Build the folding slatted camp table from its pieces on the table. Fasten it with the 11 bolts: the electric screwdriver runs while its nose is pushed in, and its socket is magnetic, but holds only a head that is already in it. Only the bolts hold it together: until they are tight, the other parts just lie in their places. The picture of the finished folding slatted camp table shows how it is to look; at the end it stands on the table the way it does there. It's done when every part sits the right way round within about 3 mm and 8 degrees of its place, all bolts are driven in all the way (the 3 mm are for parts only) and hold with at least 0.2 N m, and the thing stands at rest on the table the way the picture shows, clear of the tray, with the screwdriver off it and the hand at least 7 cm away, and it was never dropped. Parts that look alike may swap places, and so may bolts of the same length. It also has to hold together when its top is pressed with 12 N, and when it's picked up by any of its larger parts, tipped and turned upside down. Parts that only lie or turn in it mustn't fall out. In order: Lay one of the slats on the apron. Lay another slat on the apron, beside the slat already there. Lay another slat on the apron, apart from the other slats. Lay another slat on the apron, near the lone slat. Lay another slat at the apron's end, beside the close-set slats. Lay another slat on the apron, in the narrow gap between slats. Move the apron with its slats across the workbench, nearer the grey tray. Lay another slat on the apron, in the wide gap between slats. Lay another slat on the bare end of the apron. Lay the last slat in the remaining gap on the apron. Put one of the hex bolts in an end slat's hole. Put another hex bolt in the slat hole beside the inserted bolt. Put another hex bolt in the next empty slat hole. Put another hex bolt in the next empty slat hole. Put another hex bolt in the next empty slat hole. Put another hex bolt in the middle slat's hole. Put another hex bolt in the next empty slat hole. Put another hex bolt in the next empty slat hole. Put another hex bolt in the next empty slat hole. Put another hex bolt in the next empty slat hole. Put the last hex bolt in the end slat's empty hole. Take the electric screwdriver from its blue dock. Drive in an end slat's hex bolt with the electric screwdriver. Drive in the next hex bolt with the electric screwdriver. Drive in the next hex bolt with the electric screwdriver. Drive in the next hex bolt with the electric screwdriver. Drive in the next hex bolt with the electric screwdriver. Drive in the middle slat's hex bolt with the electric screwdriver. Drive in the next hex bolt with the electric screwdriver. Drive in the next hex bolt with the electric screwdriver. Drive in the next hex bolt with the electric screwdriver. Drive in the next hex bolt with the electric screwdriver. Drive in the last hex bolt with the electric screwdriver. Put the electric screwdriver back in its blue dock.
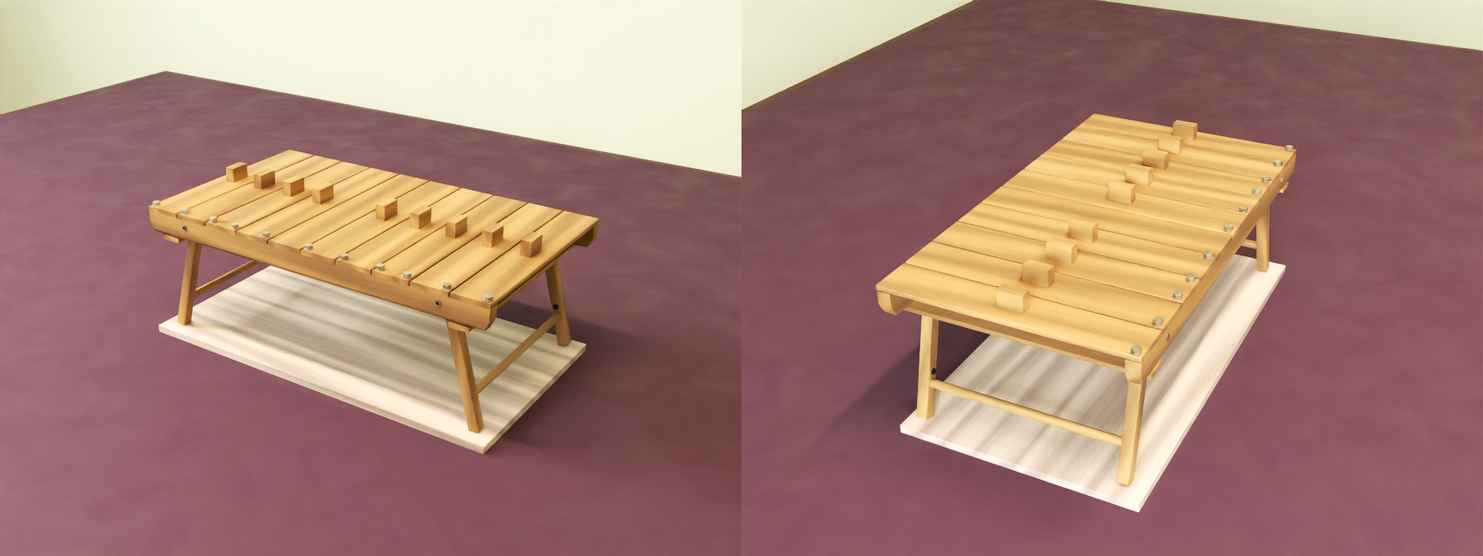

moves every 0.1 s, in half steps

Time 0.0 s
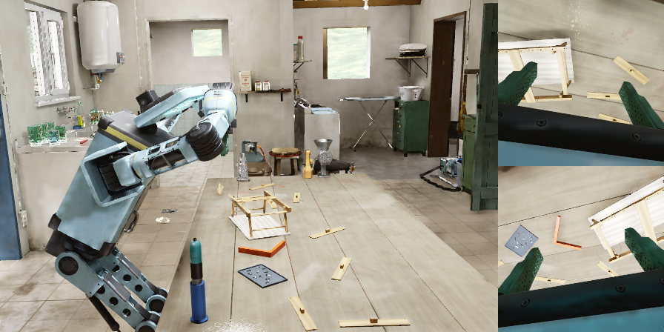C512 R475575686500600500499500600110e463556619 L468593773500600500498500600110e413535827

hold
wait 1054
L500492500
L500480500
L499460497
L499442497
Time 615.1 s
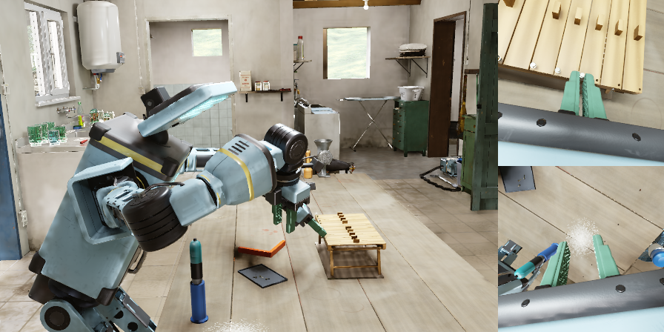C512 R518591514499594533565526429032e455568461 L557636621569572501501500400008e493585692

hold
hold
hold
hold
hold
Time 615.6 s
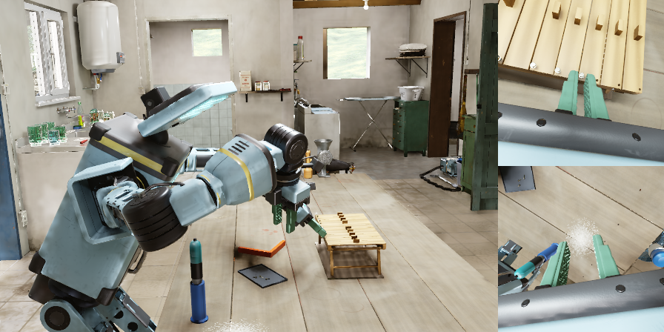C512 R518591514499594533565526429032e455568461 L557636621569572501501500400010e493585692

hold
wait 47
L500494500
L499482502
L500464500500502500500e498474504
L501440498502502501500
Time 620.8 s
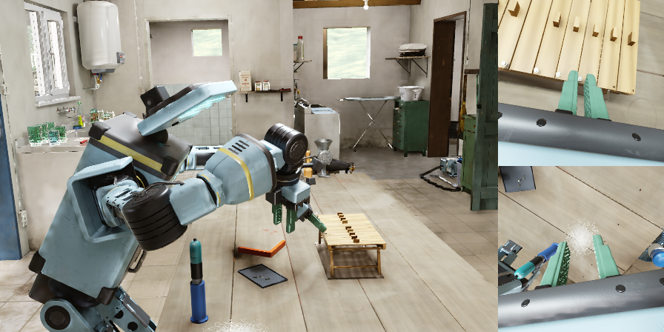C512 R518591514499594533565526429032e455567461 L557629621570572500500501400010e493582692

L492440494510510503500
L477468489527524504500
L469490485540536504500
L465500485544542506500
L465500485543542507500
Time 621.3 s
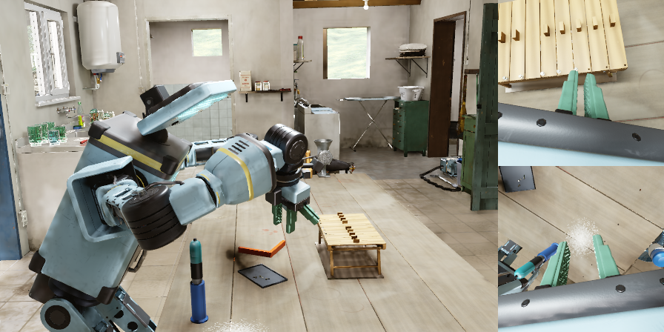C512 R518591514499594533565526429032e455567461 L550623618567574503471530409010e494573690

L468498484543540507500e506462478
L466500483543542507500
L465500485543542507500
L465498485542542509500
L466502483542542509500
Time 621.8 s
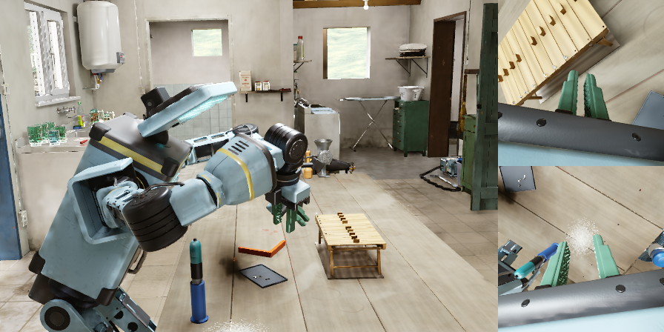C512 R518591514499594533565526429032e455568461 L541623613564576508438558446010e495564684

L466504483542544509500
L466504483541544511500
L465508485539544512500e501472470
L465514485540544510500
L465522485540544510500
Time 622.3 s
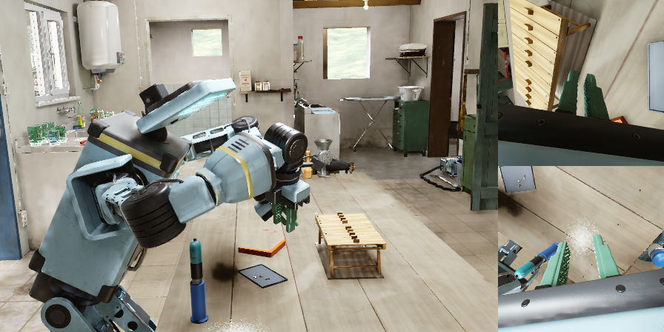C512 R518591514499594533565526429032e455566461 L531626609561578512421562502010e495556676

L464532483540544513500
L468532480539544512500
L467542482538544514500
L468546483538544514500
L468548484538544514500
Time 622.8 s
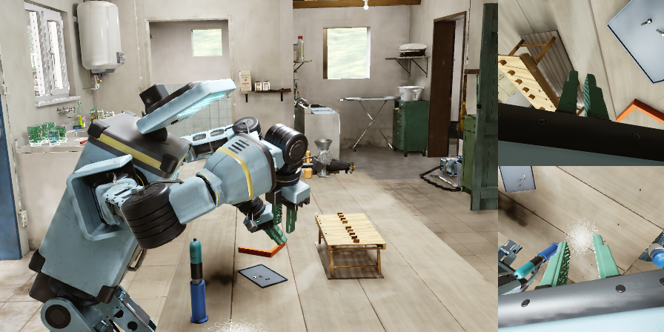C512 R518591514499594533565526429032e455566461 L522636604558580516428541555010e497557665

L465550485538546514500
L462548486537546516500
L463546484535544515500e499506451
L465544485532542516500
L470536488529536514500
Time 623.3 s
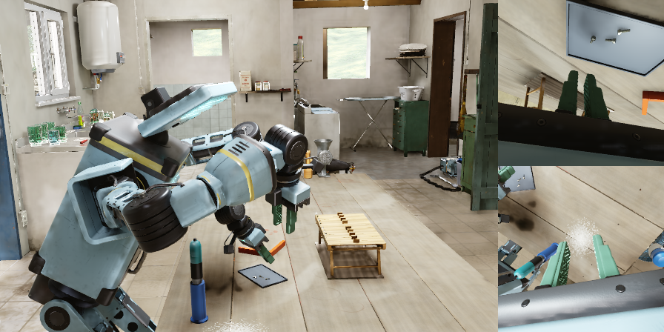C512 R518591514499594533565526429032e455568461 L512649600554582520456508589010e497560651

L482522491518524509500
L490516497511512505500
L496506498
hold
hold
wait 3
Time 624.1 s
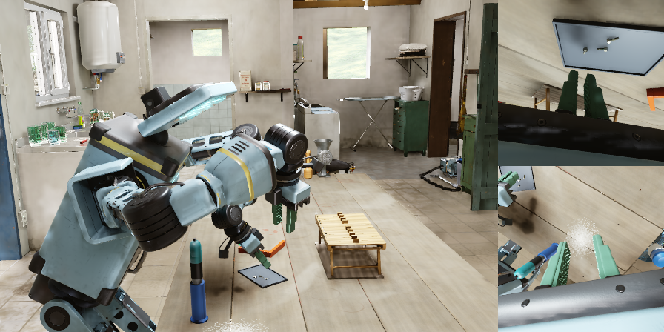C512 R518591514499594533565526429032e455568461 L510652599553582521463500593010e497561647

L500500500500502500500
hold
hold
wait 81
L500506500500498500500
L500516500
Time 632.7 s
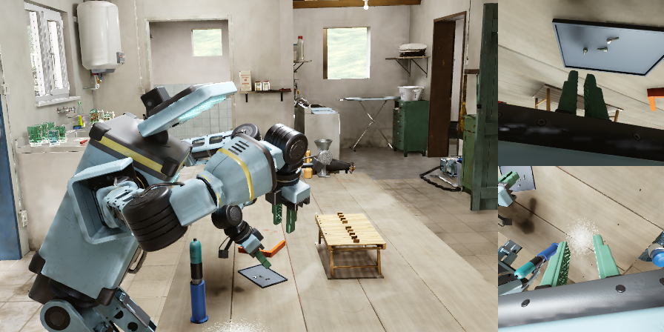C512 R518591514499594533565526429032e455568461 L510653599554582521463500593010e497561647

L500526500500496500500
L500534500500494500500
L502534501
L502524501500498500500
L500516500
